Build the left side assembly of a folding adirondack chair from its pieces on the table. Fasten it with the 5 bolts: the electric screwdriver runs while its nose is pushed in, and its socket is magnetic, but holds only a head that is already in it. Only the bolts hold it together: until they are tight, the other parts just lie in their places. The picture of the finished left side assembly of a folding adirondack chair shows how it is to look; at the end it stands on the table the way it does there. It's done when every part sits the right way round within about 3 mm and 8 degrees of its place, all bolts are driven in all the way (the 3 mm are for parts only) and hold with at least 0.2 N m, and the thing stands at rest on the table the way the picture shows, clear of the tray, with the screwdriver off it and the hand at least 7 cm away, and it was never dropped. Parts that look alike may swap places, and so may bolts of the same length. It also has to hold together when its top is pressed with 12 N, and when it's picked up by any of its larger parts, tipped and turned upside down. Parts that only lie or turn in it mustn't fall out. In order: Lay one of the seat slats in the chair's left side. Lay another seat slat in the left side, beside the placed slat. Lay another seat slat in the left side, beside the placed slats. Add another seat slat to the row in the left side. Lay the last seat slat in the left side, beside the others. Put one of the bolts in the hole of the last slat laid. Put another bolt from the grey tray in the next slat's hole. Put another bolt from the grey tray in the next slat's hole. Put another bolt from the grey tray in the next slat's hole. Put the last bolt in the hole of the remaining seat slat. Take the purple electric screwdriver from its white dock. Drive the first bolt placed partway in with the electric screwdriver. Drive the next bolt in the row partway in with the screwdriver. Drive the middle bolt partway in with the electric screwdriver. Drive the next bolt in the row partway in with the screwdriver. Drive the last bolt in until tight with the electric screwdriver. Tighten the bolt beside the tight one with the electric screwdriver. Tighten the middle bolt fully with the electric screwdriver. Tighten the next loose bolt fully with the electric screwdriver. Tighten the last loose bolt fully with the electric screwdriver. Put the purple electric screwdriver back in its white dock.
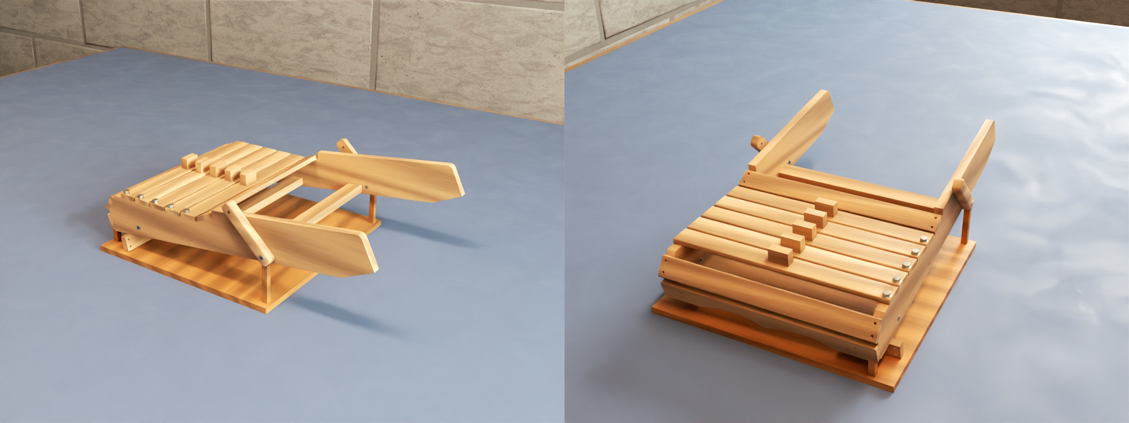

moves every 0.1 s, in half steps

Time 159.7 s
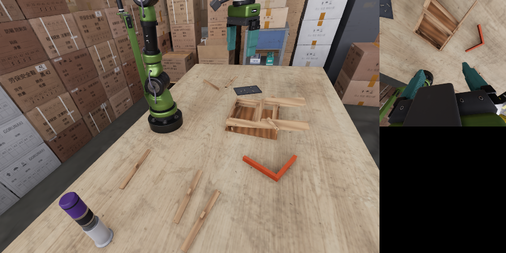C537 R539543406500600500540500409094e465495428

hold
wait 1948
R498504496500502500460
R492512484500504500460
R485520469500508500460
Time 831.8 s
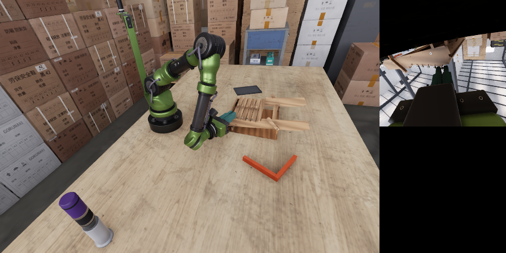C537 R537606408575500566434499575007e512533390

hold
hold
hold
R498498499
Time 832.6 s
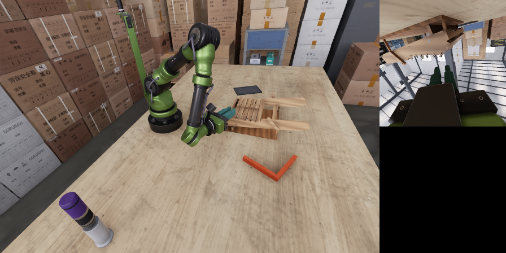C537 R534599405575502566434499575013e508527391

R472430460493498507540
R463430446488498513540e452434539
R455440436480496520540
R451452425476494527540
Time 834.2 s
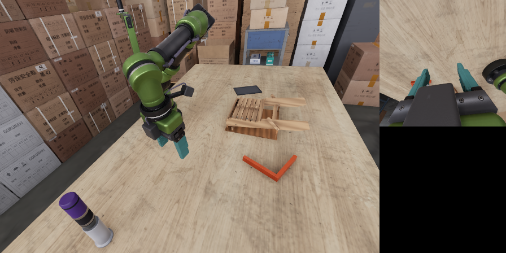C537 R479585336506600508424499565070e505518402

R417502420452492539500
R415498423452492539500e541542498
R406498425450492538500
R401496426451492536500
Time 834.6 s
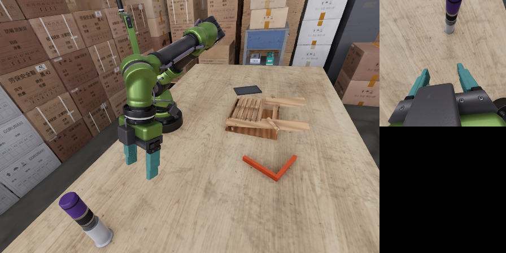C537 R459584319479594472420500561070e513526401

R401496428451492536500e520538480
R408500433453492535500
R409506439455494532500
R414518445463496527500e484512461
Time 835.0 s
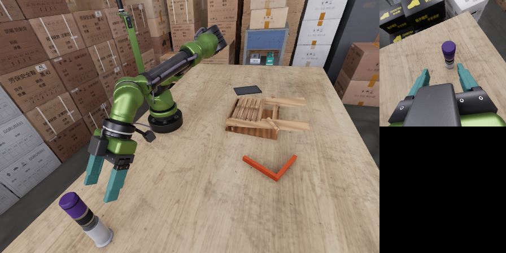C537 R439584305461572443418501557070e514531396

R428532456477498518500
R447542467489500509500
R468540477495500504500
R483532483
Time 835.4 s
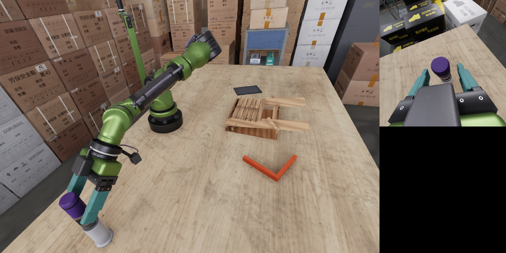C537 R429591298457565437418500557070e509533386

R489524487
R494518491
R496512495
R498508496
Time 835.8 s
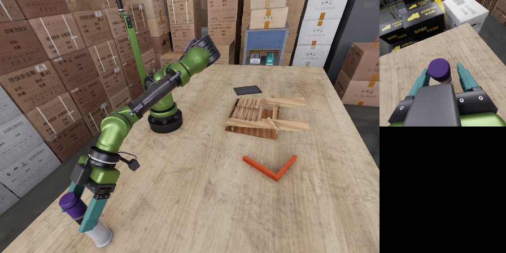C537 R427595297457565437417500556070e507535383

hold
R500502500
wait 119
R500500500500500500460
R500500500500500500460
R500500500500500500460
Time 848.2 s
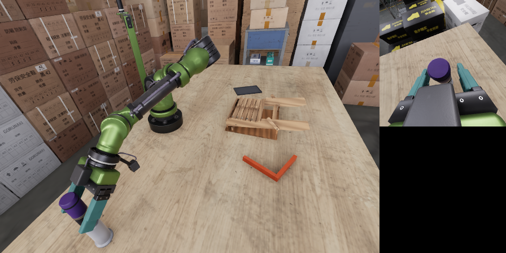C537 R427595296457565437417500556069e507535383

hold
R500500500500500500460
R500500500500500500460
hold
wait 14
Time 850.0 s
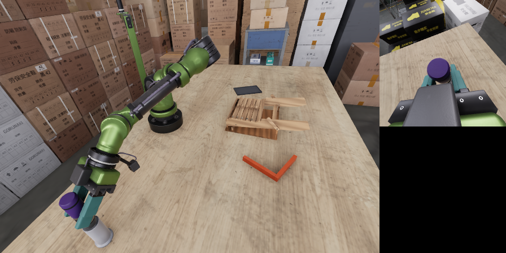C537 R427595296457565437417500556039e507535383

R500492500
R500480500
R498458499
R498442499
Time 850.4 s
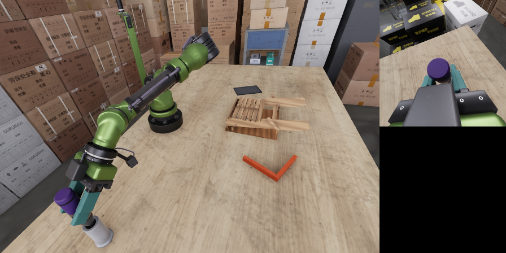C537 R427589296457565437417500556039e507533384

R500420497e499484514
R500402497
R502402497500498500500
R510412497500496500500
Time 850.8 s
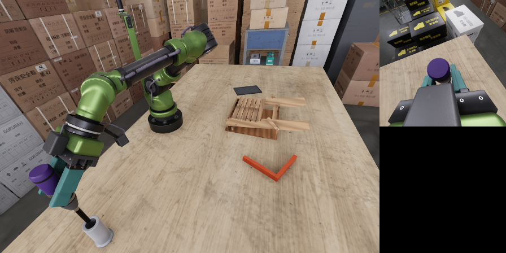C537 R428570296458565437417500555039e506528388

R538430495499486502500
R571446494499474502500e507474542
R590464491500468500500
R597476489500464500500
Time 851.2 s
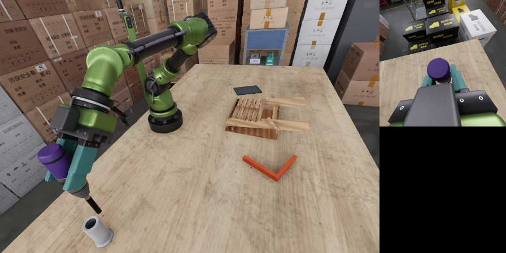C537 R443559294471565430408500538039e507523396

R600486491500462500500
R597490496500462500500
R595494502498462499500e489472539
R593498508498462499500
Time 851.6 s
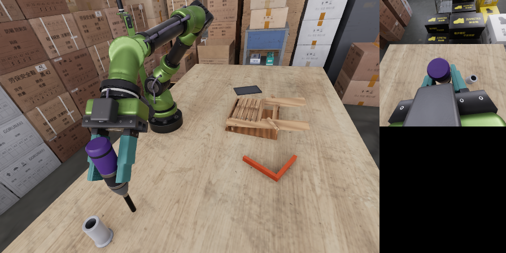C537 R465558294492565424401500510039e505516405

R592498513500464500500
R591498514500464500500
R589498517500462500500
R585500522501462498500
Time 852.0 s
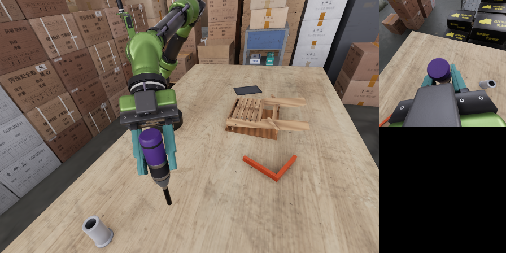C537 R484557297513565425402500482039e500510413

R582500527501462498500e474478523
R582498530500462500500
R580498533500462500500
R576498535500464500500
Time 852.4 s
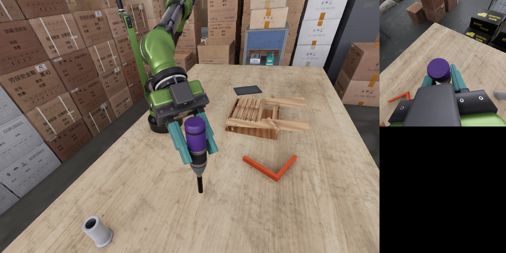C537 R502558304534565432411500455039e494505418

R572498537500464500500
R572498540500462500500
R568500542500462500500
R564502544501462498500e479492502
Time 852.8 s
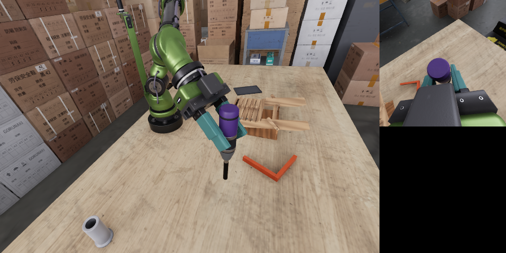C537 R517558313551565444427500432039e487501420

R559502548501462498500
R557500551500462500500
R556498556500464500500
R555494557500464500500
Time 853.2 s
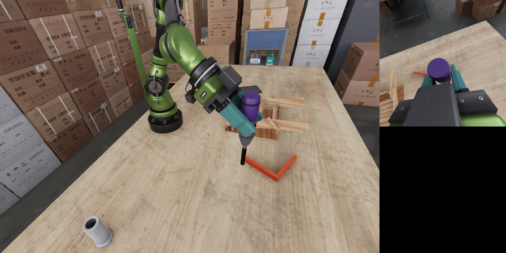C537 R530558324565565461448500414039e483500421

R553496560500462500500
R549498562501462498500
R545500567501462498500
R542500572500462500500
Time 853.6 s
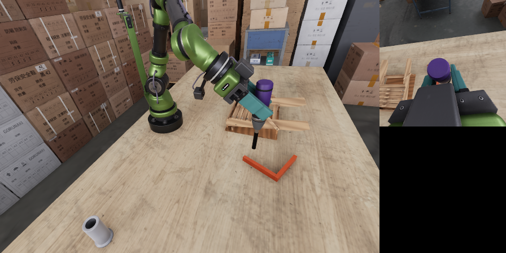C537 R540558336573565478472500404039e479499421

R539500575500464500500
R536500576500464500500
R530500581500462500500
R528498587501462498500
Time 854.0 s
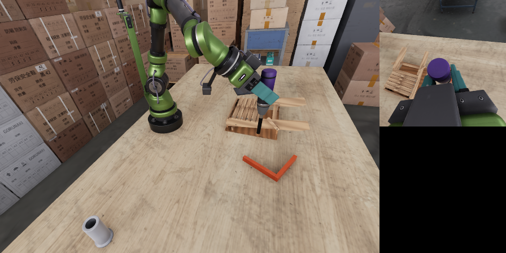C537 R548558355576565502503500400039e476498422

R527498589501462498500
R523498588500462500500
R523504591500462500500
R523508594500462500500
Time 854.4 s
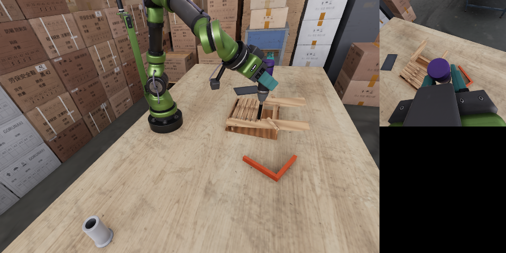C537 R554559375573565524531500405039e473497424

R520514596500464500500
R513518594500464500500
R511524584502468501500
R508528570502474501500
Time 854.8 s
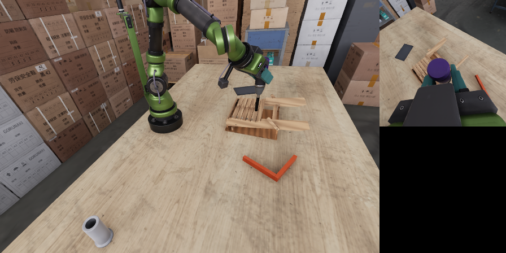C537 R557563395564565541554500416039e473497425

R504530552500482500500
R501532533500488500500
R501528518500494500500
R500522510501496498500e521504505
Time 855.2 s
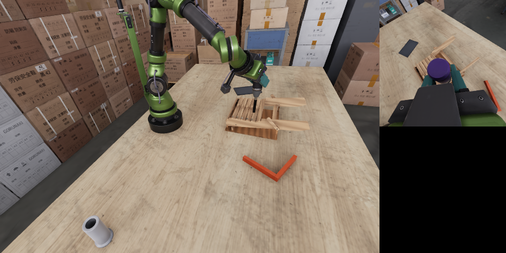C537 R558570401561565546561500421039e475497426

R498518506
R499514502
R500510500
R500508500
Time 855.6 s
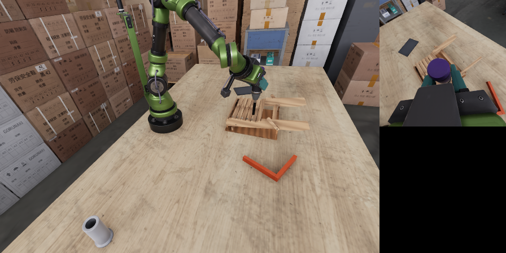C537 R558573402561564547561500421039e478498426

R498506499
R498504499
R498502499
R500502500
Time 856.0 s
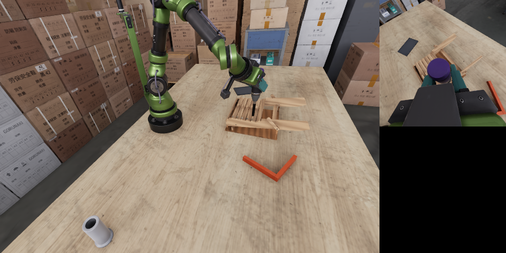C537 R558574402561564547561500421039e479498426

hold
hold
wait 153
R498502499
R497504498
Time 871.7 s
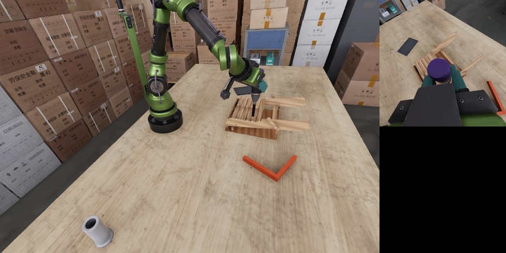C537 R558575402561564547561500421039e479498426

R498506499
R500506500
R498504499
R498504499
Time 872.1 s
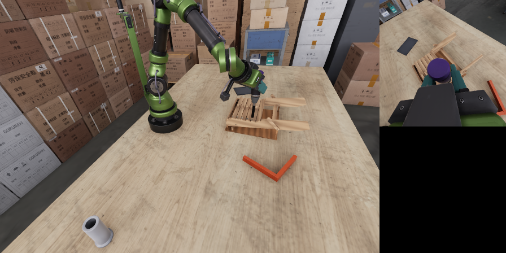C537 R557576402561564547561500421039e480498426

R498504499
R500506500
R500506500
R500506500
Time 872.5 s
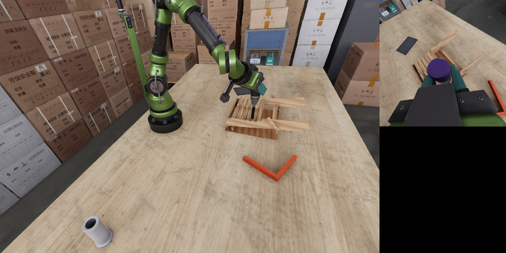C537 R557578402561564547561500421039e481499426

R501504498
R501504498
R500504500
R499504502
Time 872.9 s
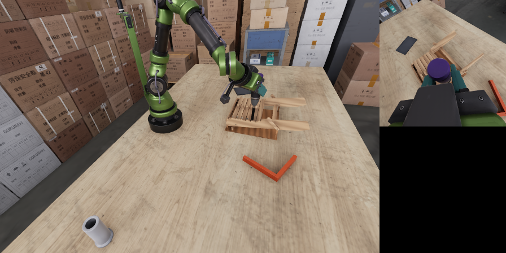C537 R557579402560564547561500421039e482499426

R500506500
R500508500
hold
R502508501
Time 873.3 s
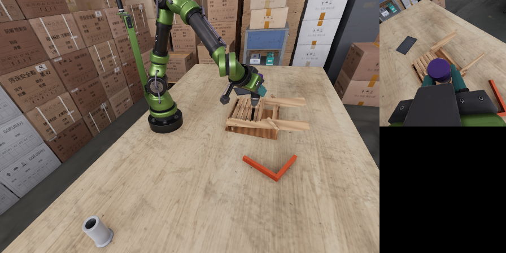C537 R557579402561564547561500421039e483499426

hold
R499506502
R499504502
hold
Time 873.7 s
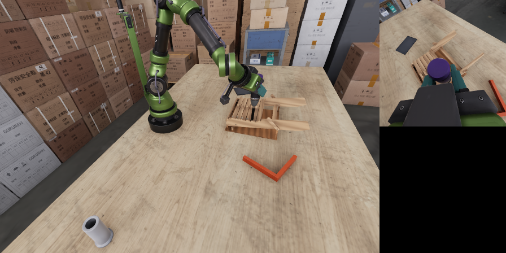C537 R557579402561564547561500421039e483499426

hold
hold
R499506502
hold
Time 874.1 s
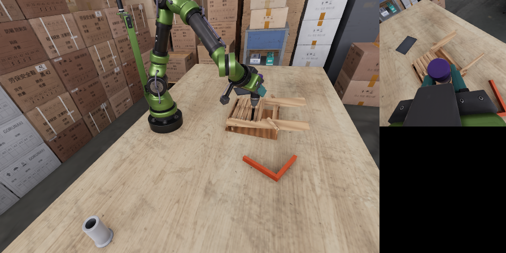C537 R557579402561564547561500421039e482499426

hold
R500506500
hold
hold
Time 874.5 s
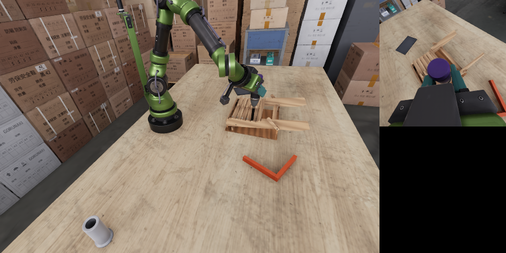C537 R557579402561564547561500421039e483499426

hold
hold
hold
hold
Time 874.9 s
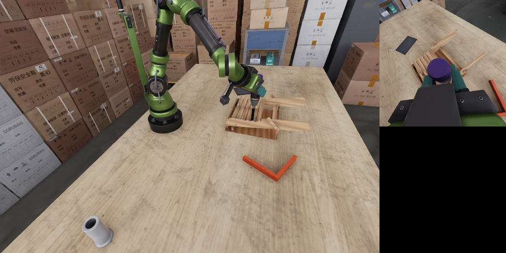C537 R557579402561564547561500421039e483499426

hold
hold
R500506500
hold
hold
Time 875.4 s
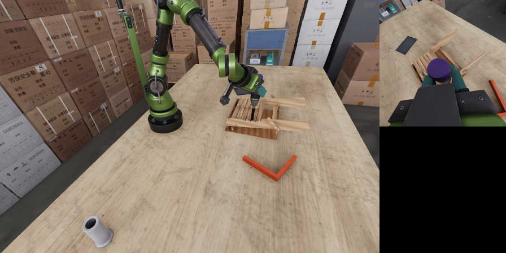C537 R557579401561564547561500421039e483499426

R500508503
hold
R502506501
hold
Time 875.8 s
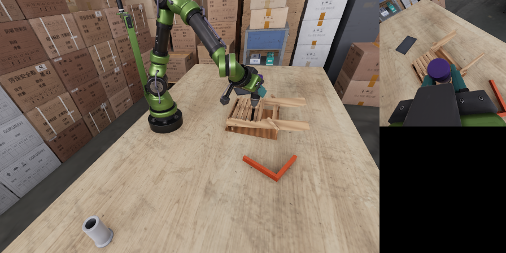C537 R557579402561564547561500421039e483499426

hold
hold
hold
hold
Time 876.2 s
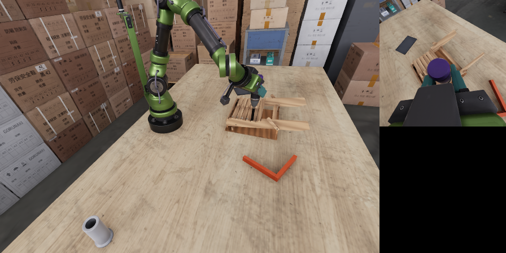C537 R557580402560564547561500421039e483499426

hold
hold
hold
hold
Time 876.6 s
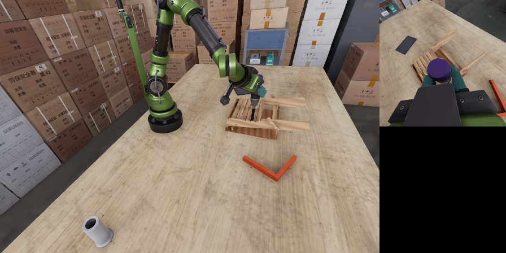C537 R557580402560564547561500421039e483499426

hold
hold
hold
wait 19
R503504500499498504500
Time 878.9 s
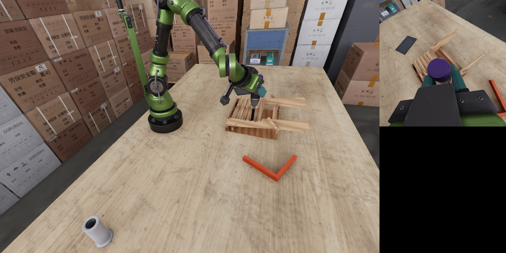C537 R557580402561564547561500421039e483499426

R507504500500498507500
R511506498501500513500
R517506497500500517500
R520508497502500521500
